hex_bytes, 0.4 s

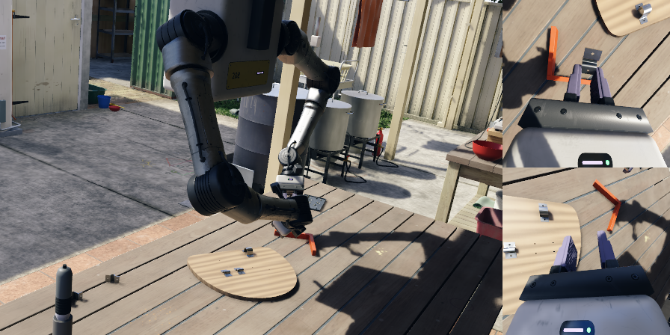R 190 648 1527, -3 59 80, 72 -54 43, 36. L 221 684 1783, 5 74 -68, -100 8 2, 19. Base. Camera 801, 4 30 95, 99 -13 0

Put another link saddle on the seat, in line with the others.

7B6B9C7623EBBC86849DDBC26CA98A96AC66C4DFFF800800800
